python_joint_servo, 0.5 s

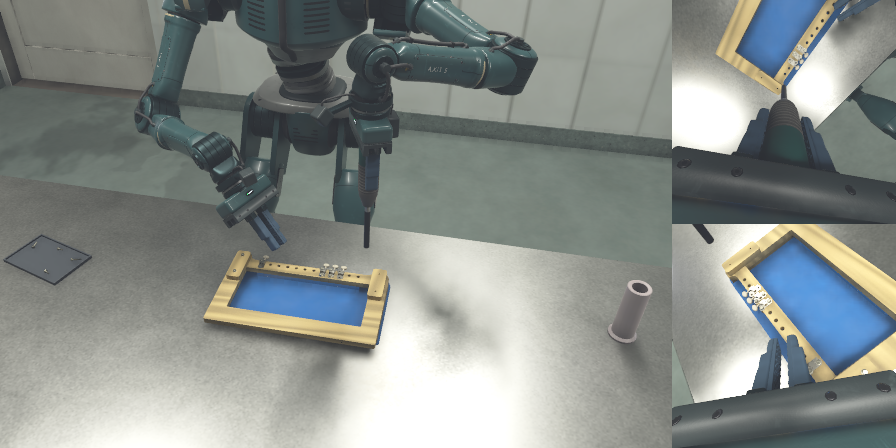R joints 31 13 -48 93 -133 63 -16, 467 65 70, 24 64 -73, 91 -42 -6, 9. L joints 77 48 -66 100 83 -105 -17, 472 241 249, 0 0 -100, -92 -40 0, 35. Torso joints 408. Base. Camera 1361 393 832, -77 -18 -61, -23 97 0
right.servo_j([0.534, 0.234, -0.845, 1.630, -2.327, 1.104, -0.284])
right.gripper.move(0.009)
left.servo_j([1.342, 0.835, -1.154, 1.744, 1.456, -1.839, -0.295])
left.gripper.move(0.035)
torso.move(0.408)
base.move(0.000, 0.000, 0.000)

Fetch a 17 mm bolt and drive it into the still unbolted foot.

right.servo_j([0.518, 0.337, -0.647, 1.671, -2.279, 1.394, 0.181])
right.gripper.move(0.010)
left.servo_j([1.353, 0.896, -1.133, 1.735, 1.472, -1.860, -0.361])
left.gripper.move(0.001)
